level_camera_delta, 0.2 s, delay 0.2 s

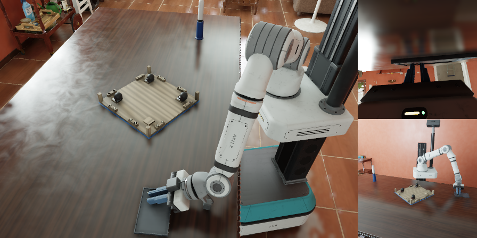R -79 759 462, -86 50 8, -9 0 -100, 13. Base. Camera 776, 0 68 73, 100 0 0

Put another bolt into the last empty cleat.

R500500500500500500495 B500500500
